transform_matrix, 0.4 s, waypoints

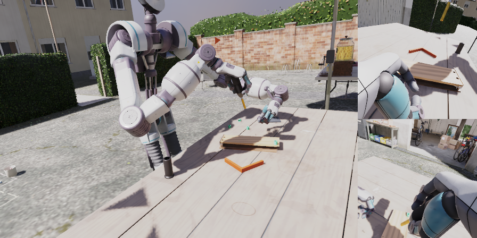R 555 14 1098, -2 37 -93, 98 18 6, 25, tips 23 36 153, 33 79 153, 8 82 153. L 557 275 840, -56 -42 -72, -56 83 -5, 0, tips 24 -43 133, 27 -73 136, 9 -54 93. Base. Camera 1056 -1065 1352, -61 73 -31, 78 61 -11
right matrix: -0.193 0.981 -0.015 0.555 0.910 0.185 0.372 0.014 0.367 0.058 -0.928 1.098; gripper: 0.025; thumb: 0.023 0.036 0.153; index: 0.033 0.079 0.153; middle: 0.008 0.082 0.153
left matrix: -0.612 -0.556 -0.562 0.557 -0.372 0.830 -0.416 0.275 0.697 -0.045 -0.715 0.840; gripper: 0.000; thumb: 0.024 -0.043 0.133; index: 0.027 -0.073 0.136; middle: 0.009 -0.054 0.093
base: 0.000 0.000 0.000

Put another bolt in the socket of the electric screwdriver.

right matrix: -0.194 0.981 -0.015 0.555 0.910 0.185 0.372 0.014 0.367 0.059 -0.928 1.099; gripper: 0.009; thumb: 0.025 0.062 0.144; index: 0.032 0.068 0.150; middle: 0.008 0.069 0.147
left matrix: -0.762 -0.284 -0.581 0.556 -0.192 0.957 -0.216 0.267 0.618 -0.053 -0.785 0.839; gripper: 0.001; thumb: 0.024 -0.042 0.133; index: 0.027 -0.074 0.136; middle: 0.009 -0.054 0.092
